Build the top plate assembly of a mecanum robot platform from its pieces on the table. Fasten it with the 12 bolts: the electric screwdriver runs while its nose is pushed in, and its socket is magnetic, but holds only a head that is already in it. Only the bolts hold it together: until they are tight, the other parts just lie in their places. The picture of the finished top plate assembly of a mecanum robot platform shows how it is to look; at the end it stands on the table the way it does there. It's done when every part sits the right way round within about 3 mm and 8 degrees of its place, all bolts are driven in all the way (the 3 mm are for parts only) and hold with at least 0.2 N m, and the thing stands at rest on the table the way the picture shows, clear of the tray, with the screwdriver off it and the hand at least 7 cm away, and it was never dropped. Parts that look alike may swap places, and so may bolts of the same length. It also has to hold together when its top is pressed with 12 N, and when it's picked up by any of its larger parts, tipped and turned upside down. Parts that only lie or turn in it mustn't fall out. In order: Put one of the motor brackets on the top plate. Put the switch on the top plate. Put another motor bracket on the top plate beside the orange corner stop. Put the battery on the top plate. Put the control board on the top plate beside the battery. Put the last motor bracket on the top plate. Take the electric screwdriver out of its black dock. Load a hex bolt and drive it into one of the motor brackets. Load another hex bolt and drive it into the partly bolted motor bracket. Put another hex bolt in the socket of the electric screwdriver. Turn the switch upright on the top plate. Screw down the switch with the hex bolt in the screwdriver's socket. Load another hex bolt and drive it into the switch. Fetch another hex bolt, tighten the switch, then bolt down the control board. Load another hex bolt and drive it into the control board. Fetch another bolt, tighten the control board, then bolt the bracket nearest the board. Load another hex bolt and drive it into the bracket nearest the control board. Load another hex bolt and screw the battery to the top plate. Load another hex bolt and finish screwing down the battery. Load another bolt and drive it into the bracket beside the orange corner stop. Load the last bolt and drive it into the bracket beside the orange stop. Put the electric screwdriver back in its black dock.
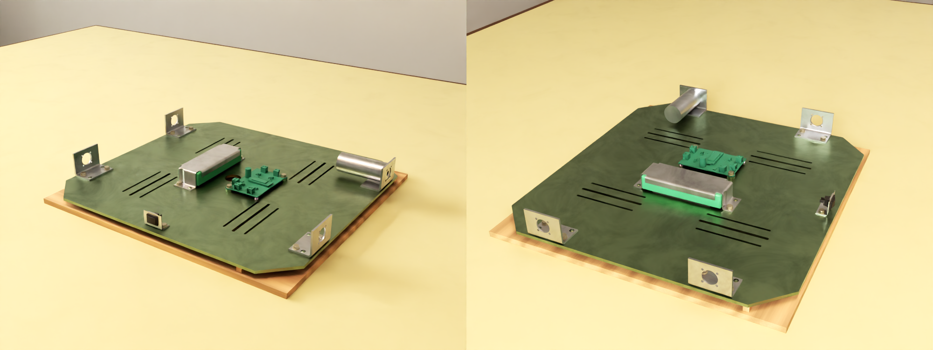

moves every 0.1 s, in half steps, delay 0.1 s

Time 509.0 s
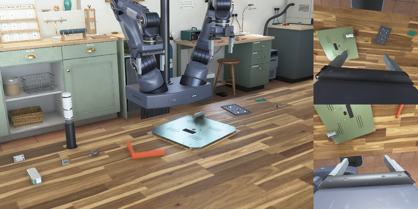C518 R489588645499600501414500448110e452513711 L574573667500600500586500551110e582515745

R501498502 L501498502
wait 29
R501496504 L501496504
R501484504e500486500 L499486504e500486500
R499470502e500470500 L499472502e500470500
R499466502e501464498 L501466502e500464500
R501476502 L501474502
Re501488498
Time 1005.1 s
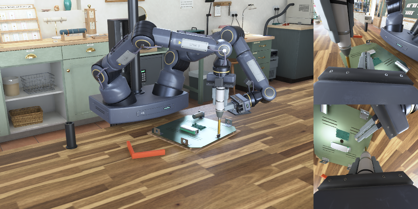C518 R560614594500600500592500460035e483541597 L561625610404523486485500599002e583550655

R496468501
R491450496
R479454489
R473470484e474490488
R479502489
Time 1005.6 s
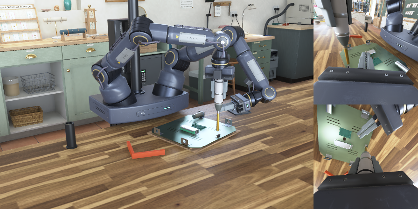C518 R557605592500600500592500460035e480537598 L561625610404523486485500599002e583550655

R490524494
R496524499
R496514501
hold
hold
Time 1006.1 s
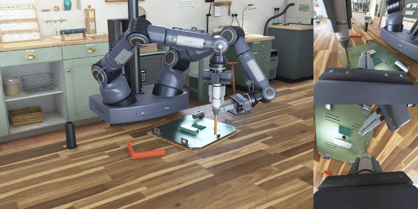C518 R556610591500600500592500460035e478538596 L561625610404523486485500599002e583550655

R498498501
hold
hold
R496496501
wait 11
R500500500
R502504499
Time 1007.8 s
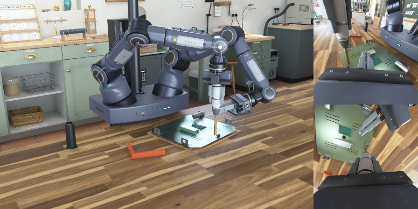C518 R556610591500600500592500460035e478538595 L561625610404523486485500599002e583550655

R502504501
R502502501
R501500502
hold
R498498501
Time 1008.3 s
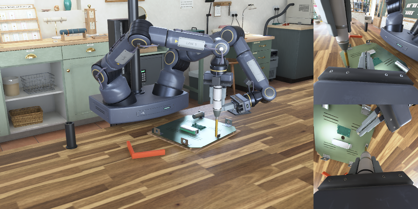C518 R557612591500600500592500460035e480539595 L561625610404523486485500599002e583550655

hold
R498500501
R496500501
R496502501
R496506501
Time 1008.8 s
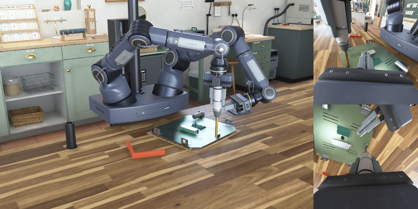C518 R557613591500600500592500460035e480539595 L561625610404523486485500599002e583550655

R498508501
R498508501
R498508501
hold
R496506501499500498500
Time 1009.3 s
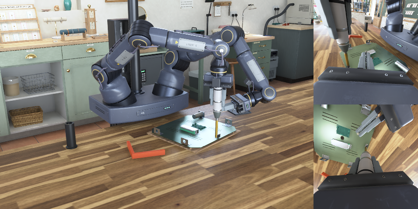C518 R557614591500600500592500460035e480540595 L561625610404523486485500599002e583550655

hold
R498506501
hold
R498506501
hold
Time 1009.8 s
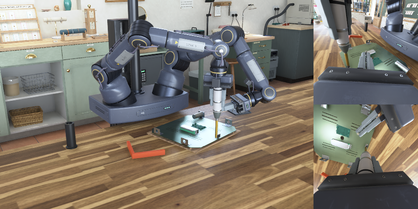C518 R557614591500600500592500460035e480540595 L561625610404523486485500599002e583550655

R498506501
hold
R498506501
hold
R498506501
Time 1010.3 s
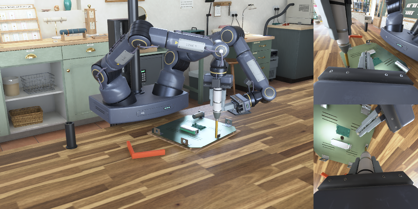C518 R557614591500600500592500461035e480540595 L560625610404523486485500599002e583550655

hold
hold
hold
hold
hold
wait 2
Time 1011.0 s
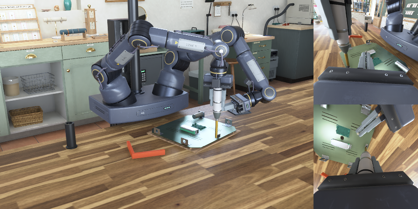C518 R557614591500600500592500460035e480540595 L560625610404523486485500599002e583550655

hold
hold
hold
hold
hold
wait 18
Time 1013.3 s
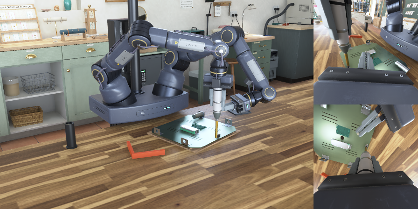C518 R557614591500600500592500460035e480540595 L560625610404523486485500599002e583550655

hold
hold
hold
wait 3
R498500501
R498492501
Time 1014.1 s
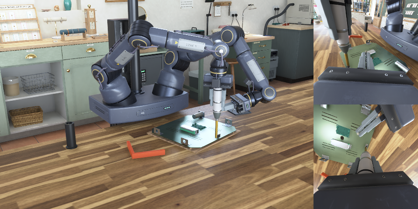C518 R557614591500600500592500460035e480540595 L560625610404523486485500599002e583550655

R498478501
R498460501
R499434504
R501418512
R502408524
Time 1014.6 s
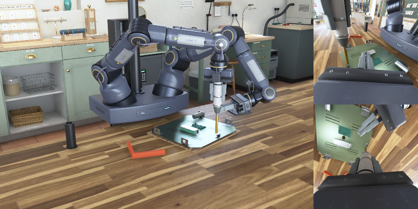C518 R557606591500600500592500460035e479537597 L561625610404523486485500599002e583550655

R503404534
R503406543
R505412548
R506430552
R507454558
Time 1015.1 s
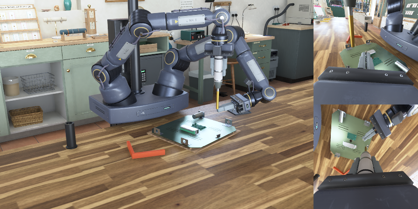C518 R558582601500600500592500460035e480530606 L561625610404523486485500599002e583550655

R506488546e514502513
R502520522
R499532504
R496524499
R496512501
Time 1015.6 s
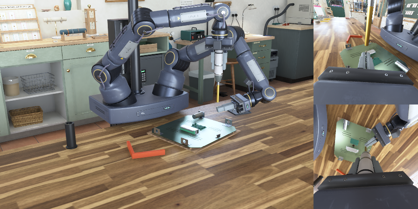C518 R560580610500600500592499460035e482529608 L561625610404523486485500599002e583550655

hold
hold
hold
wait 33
R496500501
R494504502
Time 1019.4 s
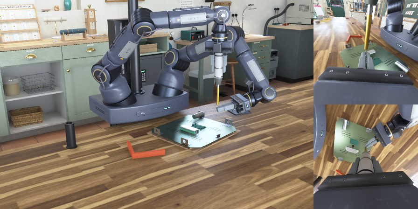C518 R560582610501600500592499460035e482529608 L561625610404523486485500599002e583550655

R496504501
R496502501
R497502503
R497502503
R496500501
